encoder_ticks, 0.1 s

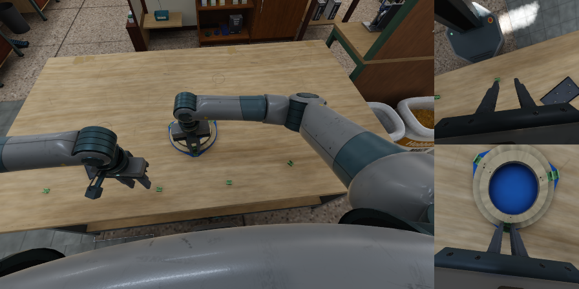R joints 59 11 -85 98 -121 92 -99, 499 43 27, 0 1 -100, 6 -100 -1, 19. L joints 61 53 -90 144 -119 90 -99, 348 228 96, 0 0 -100, 15 99 0, 44. Torso joints 752. Camera 121 -6 701, 50 -6 -86, -11 -99 0
2717,2178,1079,3165,675,3096,923,19,2746,2656,1020,3682,692,3069,926,44,752

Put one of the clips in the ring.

2715,2178,1078,3162,674,3093,920,9,2747,2656,1021,3682,693,3069,926,44,752
